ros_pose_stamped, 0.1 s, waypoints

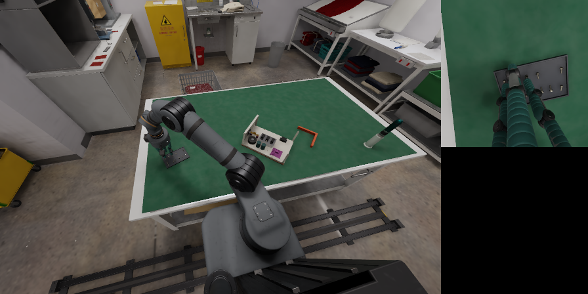R 573 357 36, 11 4 -99, 76 -64 6, 32. Base. Camera 12 153 772, 58 -13 -80, -22 -98 0
pose: {position: {x: 0.5733, y: 0.3574, z: 0.0365}, orientation: {x: 0.905, y: 0.422, z: 0.059, w: 0.004}}
gripper: {position: 0.0316}
base: {forward: 0.0000, left: 0.0000, turn_left: 0.000}

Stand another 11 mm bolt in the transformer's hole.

pose: {position: {x: 0.5732, y: 0.3574, z: 0.0269}, orientation: {x: 0.905, y: 0.422, z: 0.059, w: 0.004}}
gripper: {position: 0.0139}
base: {forward: 0.0001, left: 0.0002, turn_left: 0.000}
